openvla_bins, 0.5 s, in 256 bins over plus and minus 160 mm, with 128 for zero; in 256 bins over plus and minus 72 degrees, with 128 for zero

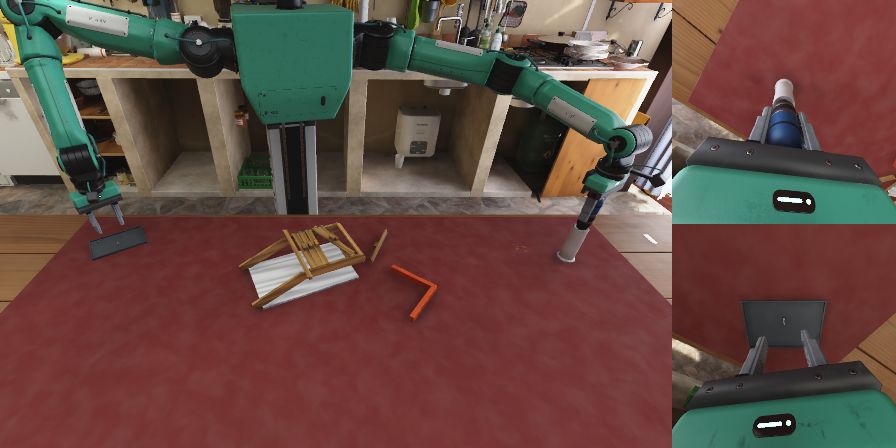R -663 2 1040, 0 80 60, -72 42 -56, 50. L 679 -27 953, 0 80 60, -85 31 -42, 36. Base. Camera 700, 1 -80 -60

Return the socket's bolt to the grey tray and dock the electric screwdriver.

128 128 128 128 128 128 116 128 129 128 128 128 128 139 128 128 128
